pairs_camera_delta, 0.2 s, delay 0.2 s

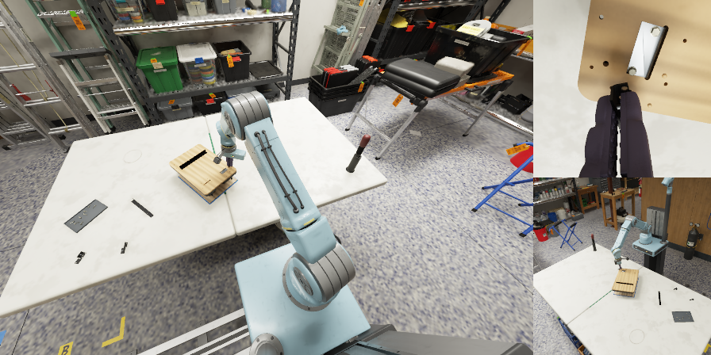R -183 -69 876, -11 70 70, -97 -22 6, 4. Base. Camera 772, 0 -62 -78

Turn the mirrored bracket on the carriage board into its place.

position x=+0 y=-5 z=-6 grip=-4
